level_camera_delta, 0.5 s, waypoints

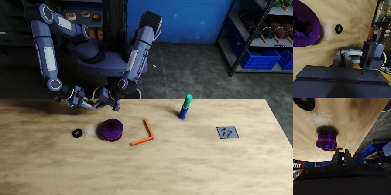R -221 850 623, 70 71 5, -6 0 100, 18. L -192 834 610, -71 71 -4, -71 -71 -4, 13. Base. Camera 987, 6 77 63, 100 -8 0

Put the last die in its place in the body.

R500500500500500500495 L496506499500500500500
